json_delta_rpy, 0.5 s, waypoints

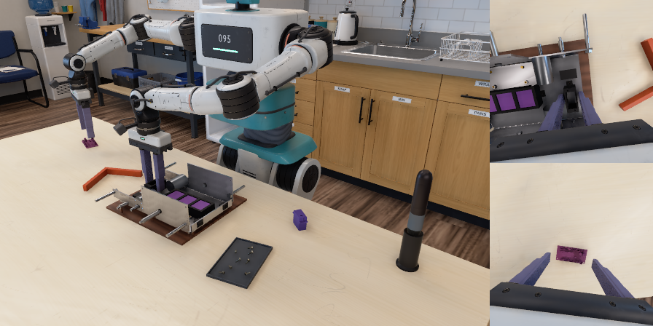R 320 -588 57, 0 0 -100, -28 -96 0, 104. L 400 -57 36, 0 0 -100, 9 -100 0, 37. Base. Camera 990 831 577, -67 -61 -42, -67 75 -1

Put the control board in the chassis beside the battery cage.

{"right": {"position": {"x": 0.0, "y": -0.1, "z": -12.0}}, "left": {"position": {"x": -0.1, "y": 0.0, "z": 10.3}, "rotation": {"roll": -0.1, "pitch": 0.0, "yaw": 0.1}}, "base": {"forward": -0.2, "left": 0.1, "turn_left": 0.0}}
